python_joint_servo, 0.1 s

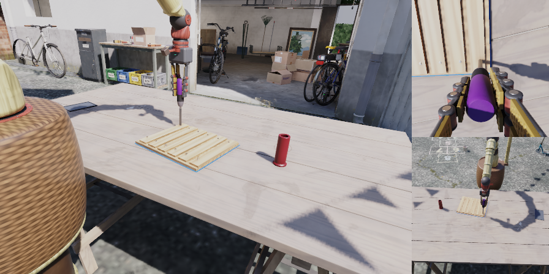R joints 9 29 31 73 0 47 3, 678 -101 171, -1 0 -100, 20 98 0, 30. Torso joints 260. Base. Camera -214 -667 437, 82 40 -41, 46 -89 4
arm.servo_j([0.154, 0.509, 0.533, 1.282, -0.005, 0.822, 0.046])
arm.gripper.move(0.030)
torso.move(0.260)
base.move(0.000, 0.000, 0.000)

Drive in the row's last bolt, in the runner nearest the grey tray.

arm.servo_j([0.155, 0.509, 0.537, 1.285, -0.006, 0.809, 0.046])
arm.gripper.move(0.000)
